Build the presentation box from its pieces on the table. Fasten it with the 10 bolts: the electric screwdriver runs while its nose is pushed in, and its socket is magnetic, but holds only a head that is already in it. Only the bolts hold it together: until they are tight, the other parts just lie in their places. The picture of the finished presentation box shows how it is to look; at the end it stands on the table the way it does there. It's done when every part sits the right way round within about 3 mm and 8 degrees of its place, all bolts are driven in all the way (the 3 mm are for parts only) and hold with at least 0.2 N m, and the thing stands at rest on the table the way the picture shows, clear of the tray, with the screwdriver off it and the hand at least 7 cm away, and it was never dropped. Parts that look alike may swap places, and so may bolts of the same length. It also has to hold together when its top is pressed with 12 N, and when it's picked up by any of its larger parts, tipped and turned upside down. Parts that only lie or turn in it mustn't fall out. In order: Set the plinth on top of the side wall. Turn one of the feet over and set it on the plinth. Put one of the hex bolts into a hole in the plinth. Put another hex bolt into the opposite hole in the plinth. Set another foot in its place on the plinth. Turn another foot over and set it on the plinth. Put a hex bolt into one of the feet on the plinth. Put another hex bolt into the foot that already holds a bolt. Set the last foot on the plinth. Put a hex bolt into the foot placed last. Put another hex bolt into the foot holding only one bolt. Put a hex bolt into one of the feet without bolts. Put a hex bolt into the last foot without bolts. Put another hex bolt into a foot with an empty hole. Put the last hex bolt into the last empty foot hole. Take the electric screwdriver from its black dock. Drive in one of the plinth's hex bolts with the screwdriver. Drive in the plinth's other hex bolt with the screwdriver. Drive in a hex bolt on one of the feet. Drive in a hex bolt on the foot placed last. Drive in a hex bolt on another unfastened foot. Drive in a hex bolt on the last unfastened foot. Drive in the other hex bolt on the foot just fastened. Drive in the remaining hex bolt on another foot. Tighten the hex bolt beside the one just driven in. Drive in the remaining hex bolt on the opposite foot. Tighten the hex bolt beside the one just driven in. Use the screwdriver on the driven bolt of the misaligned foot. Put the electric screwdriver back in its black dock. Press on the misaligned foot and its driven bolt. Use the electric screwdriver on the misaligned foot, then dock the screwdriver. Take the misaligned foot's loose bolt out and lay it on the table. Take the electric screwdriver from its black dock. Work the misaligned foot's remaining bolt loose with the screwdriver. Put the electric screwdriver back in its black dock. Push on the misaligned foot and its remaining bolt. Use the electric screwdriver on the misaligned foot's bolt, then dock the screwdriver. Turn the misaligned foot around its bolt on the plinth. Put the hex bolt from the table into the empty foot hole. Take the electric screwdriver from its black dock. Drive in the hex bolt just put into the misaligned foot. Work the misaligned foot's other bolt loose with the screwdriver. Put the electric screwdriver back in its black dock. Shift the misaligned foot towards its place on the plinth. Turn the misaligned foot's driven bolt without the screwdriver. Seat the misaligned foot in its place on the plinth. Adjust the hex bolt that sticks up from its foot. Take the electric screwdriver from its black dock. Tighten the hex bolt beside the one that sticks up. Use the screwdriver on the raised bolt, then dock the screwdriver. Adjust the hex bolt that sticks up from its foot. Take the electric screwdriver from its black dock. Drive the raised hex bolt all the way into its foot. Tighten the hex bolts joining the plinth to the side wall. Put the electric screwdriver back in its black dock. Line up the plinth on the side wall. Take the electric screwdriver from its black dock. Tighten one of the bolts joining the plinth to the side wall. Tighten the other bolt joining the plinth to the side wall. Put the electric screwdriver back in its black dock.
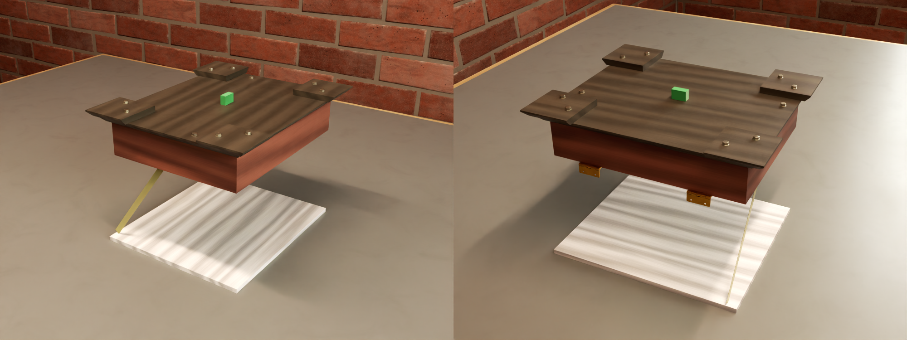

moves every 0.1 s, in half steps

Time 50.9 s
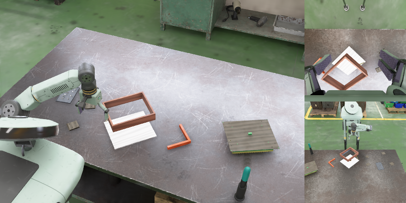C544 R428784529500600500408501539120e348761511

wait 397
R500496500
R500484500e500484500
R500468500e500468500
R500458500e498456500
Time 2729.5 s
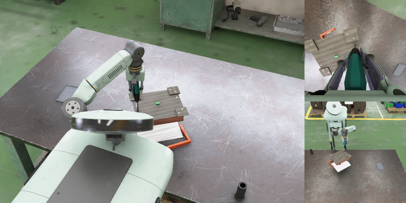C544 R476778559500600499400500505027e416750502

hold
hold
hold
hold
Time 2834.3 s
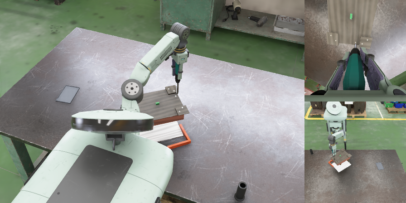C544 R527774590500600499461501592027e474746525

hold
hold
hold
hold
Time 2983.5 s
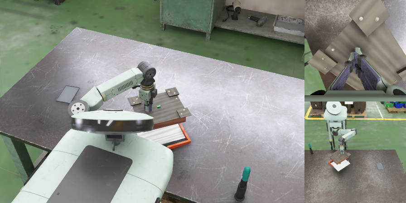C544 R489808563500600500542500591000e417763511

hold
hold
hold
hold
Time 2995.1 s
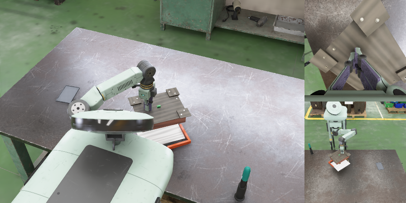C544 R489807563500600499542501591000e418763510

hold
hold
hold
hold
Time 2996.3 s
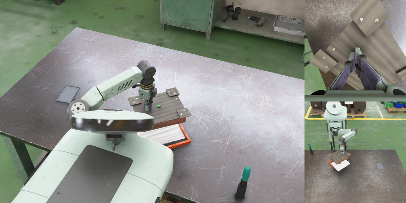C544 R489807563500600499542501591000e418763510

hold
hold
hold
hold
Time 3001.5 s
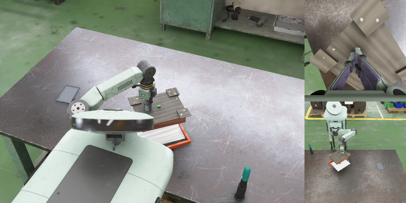C544 R489807563500600499542501591000e418763510

hold
hold
hold
hold
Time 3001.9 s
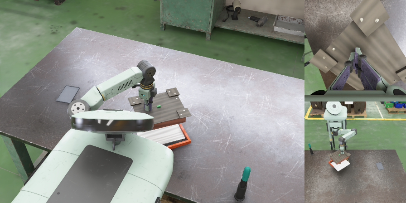C544 R489807563500600499542501591000e418763510

hold
hold
hold
hold
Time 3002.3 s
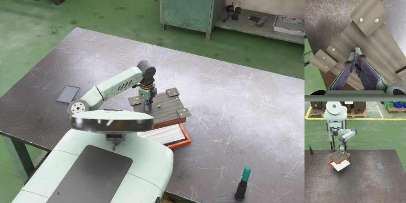C544 R489807563500600499542501591000e418763510

R500494500
R500490500
R502480500
R502474500
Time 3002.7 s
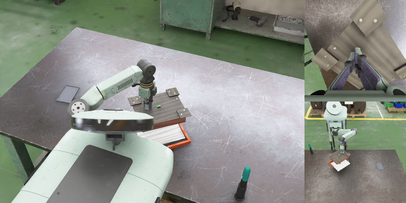C544 R489804563500600499542501591000e418762510

R511468492500504500500
R521468480500508500540
R540472463500516500540
R556480448500520500540
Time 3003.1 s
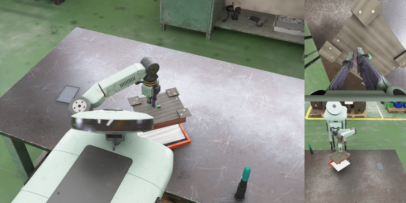C544 R495798558500600499549501587012e420758511

R572488437500526500536
R580492434500528500500
R585496427500530500500e539494526
R583496427500530500500
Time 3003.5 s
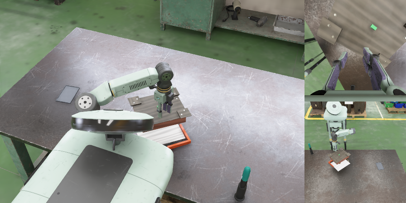C544 R511797544500600500566500575044e426755514

R584498425498530500500
R584496425498530500500
R583496427500528498500
R583494429500530498500e568492529
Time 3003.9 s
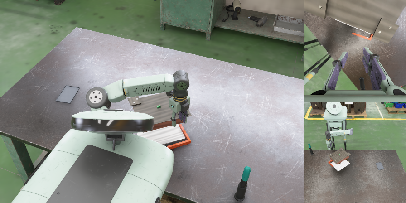C544 R528796528500600500580500560044e438752519

R583496429500530498500
R583496427498530500500
R582496425498530500500
R584496425500530498500
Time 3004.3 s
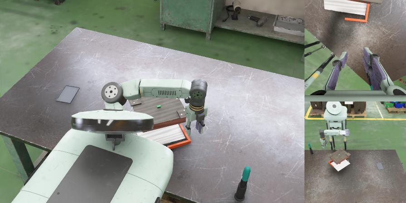C544 R545795513499600499591501541044e455749524

R583496429500528498500e595506520
R583494427500530498500e608524524
R584496425500530498500
R583496427500530500500
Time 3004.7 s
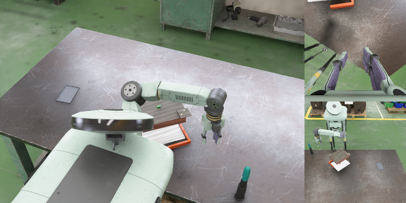C544 R560794499500600500597501524044e476751527

R584496425500530500500e605494488
R585496427500530498500
R583500427500530498500
R583500427500530498500
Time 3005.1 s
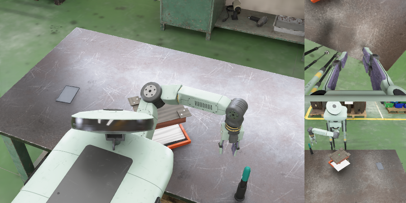C544 R579793482499600500600501500044e497749523

R583502427500530498500
R578502434500526498500e589508464
R564504446500522498500
R548506459500518498500
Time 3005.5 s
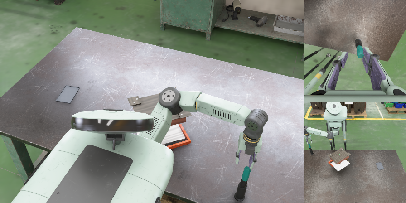C544 R594794469499600500598501482044e517750515

R528506475500510498500
R516504487
R506504497500502500500
R502502500
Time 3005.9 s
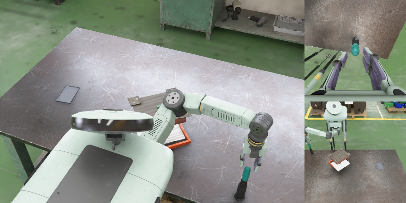C544 R597795466499600500598501478044e521751513

hold
hold
hold
hold
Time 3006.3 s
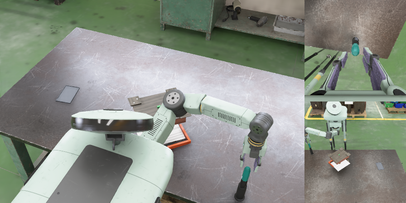C544 R597795466499600500598501478044e521751513

hold
hold
hold
hold
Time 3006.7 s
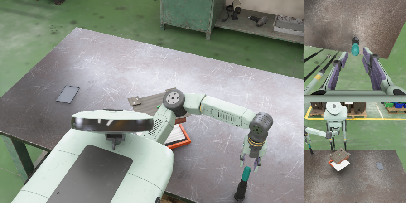C544 R597795466499600500598501478044e521751513

hold
hold
hold
hold
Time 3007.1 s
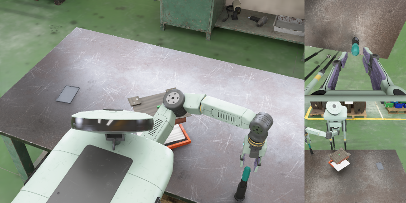C544 R597795466499600500598501478044e521751513

hold
hold
R500504500
R500508500500500498500
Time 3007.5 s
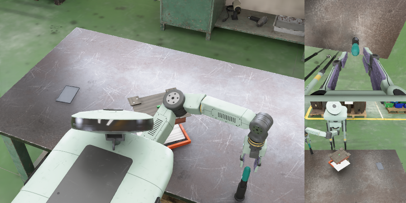C544 R597795466499600500598501478044e521751513

R500520500
R500530500
R500544500
R500554500
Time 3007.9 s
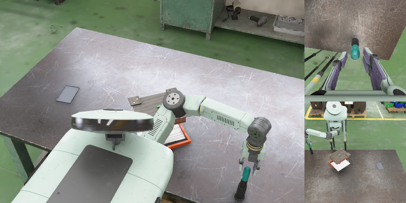C544 R597803466500600500598500478044e521753514

R500562500
R500562500
R500562500
R498558500
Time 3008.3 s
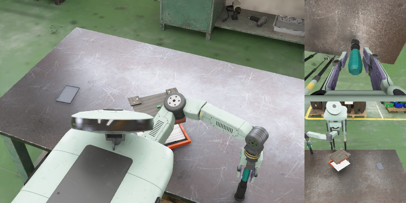C544 R597815466500600500598500478044e521759516

R498548502
R498534502
R500522500e503518504
R502514500
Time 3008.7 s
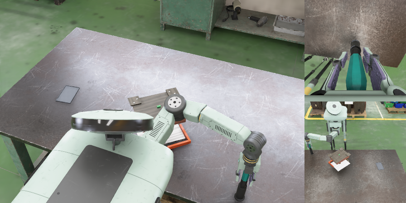C544 R596822466500600500598500478044e522762518

hold
hold
R500500500500502500460
R500500500500502500460
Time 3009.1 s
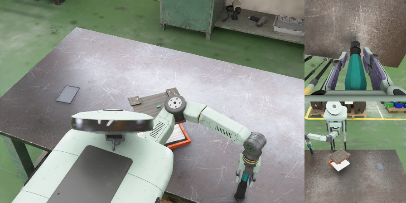C544 R597823466500600500597500477044e522763518

R500500500500500500460
hold
hold
hold
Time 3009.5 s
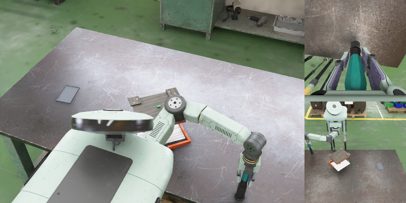C544 R597823466500600500597500477030e522763518

R500500500500500500465
hold
hold
hold
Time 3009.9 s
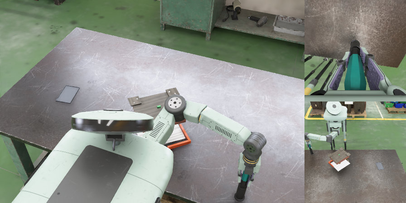C544 R597823466500600500597500477027e522763518

hold
hold
hold
hold
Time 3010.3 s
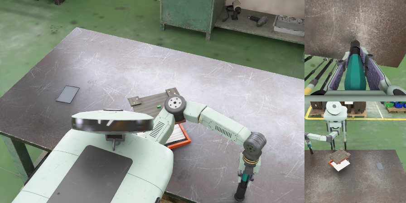C544 R597823466500600500597500477027e522763518

hold
hold
R500494500
R500486500
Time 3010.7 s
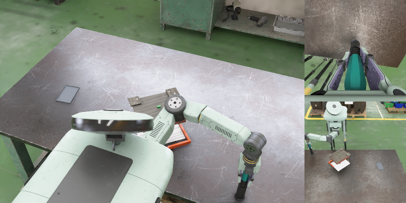C544 R597822466500600500597500477027e522763518

R500470500
R500450500
R500436500
R500434500
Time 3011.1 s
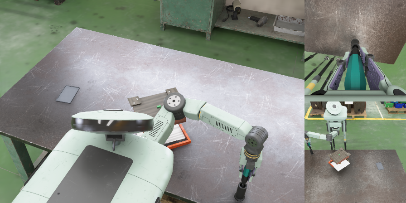C544 R597812466500600500597500477027e521759516

R500430500
R500432498
R500430498
R500432498
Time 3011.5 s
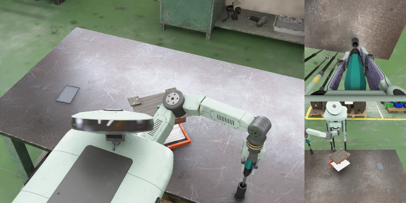C544 R597798466500600500597500477027e521753514

R500432500
R500432500
R500434500
R500432500e505478483
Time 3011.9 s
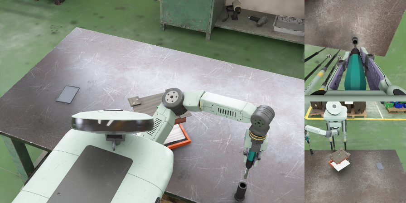C544 R597784466500600500597500477027e520747510

R500434500
R500436500
R500446500
R500460500
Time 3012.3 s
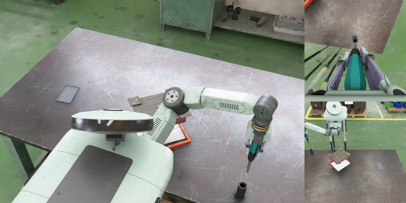C544 R597773466500600500597500477027e521742507

R500478500
R500490500
hold
hold
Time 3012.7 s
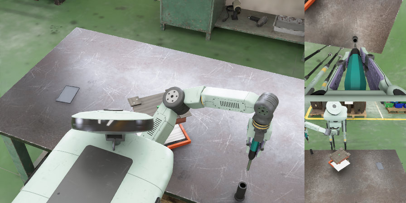C544 R597771466500600500597500477027e521741506

hold
B502500500
B512502500
B526505500
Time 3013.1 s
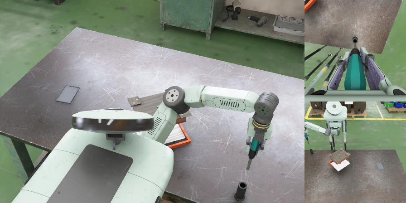C544 R597770468500600500597500477027e522741507

B537507500
B537506500
B526504500
hold
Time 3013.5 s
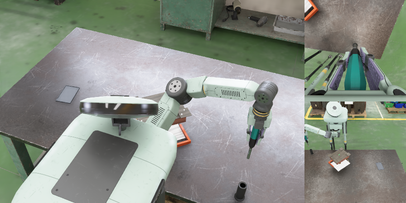C544 R600771483500600499597500477027e525741521

hold
hold
hold
hold
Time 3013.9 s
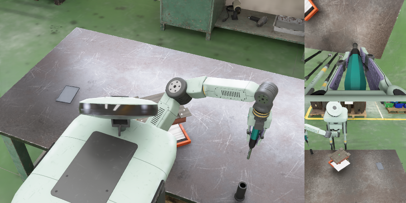C544 R600771481500600500597500477027e525741521

hold
hold
hold
hold
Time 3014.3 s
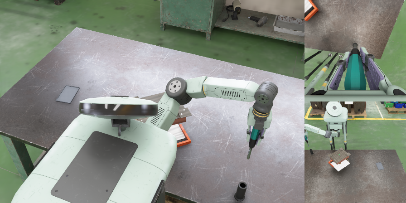C544 R600771481500600500597500477027e525741521

hold
hold
hold
R493498507500490500500
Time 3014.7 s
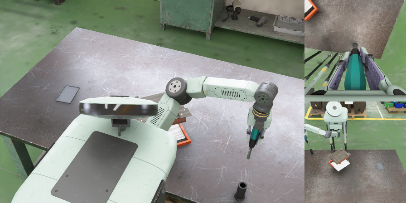C544 R600771481500600500597500478027e525741521

R485498521500476500500
R471500542500460500500e471510529
R460502560500448500500e456518540
R450502574500446500500
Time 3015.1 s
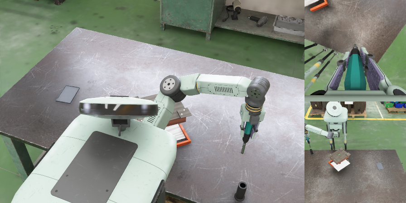C544 R595771489501600500600499503027e519742526

R441500581500450502500
R437498584500458502500
R440498585500464502500
R442500587500468500500e428508529
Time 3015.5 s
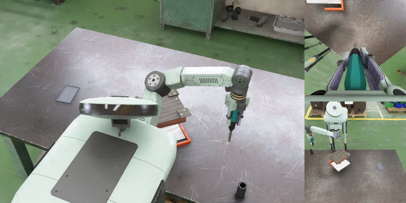C544 R581771509500600500593500537027e502742533

R441500583500470500500
R440500585500470500500
R441500583500470502500
R440500585500470502500
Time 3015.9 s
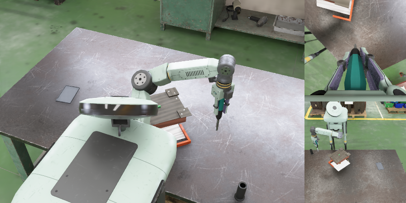C544 R569772526500600500583500556027e487744538

R441502583500472502500
R440500585500470500500e441512508
R440500585500470500500
R440500585500470500500
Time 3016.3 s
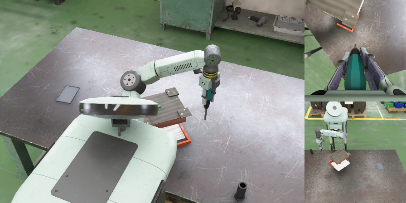C544 R559772542500600499571500570027e475746539

R440500585502470502500e450494492
R440498585502470502500
R440496585500468500500
R439496583500464500500
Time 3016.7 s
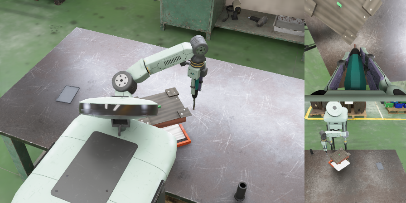C544 R545772562500600499551501586027e465746538

R439498582502460500500
R441498579502454502500
R444500579500448502500
R455500567500444500500
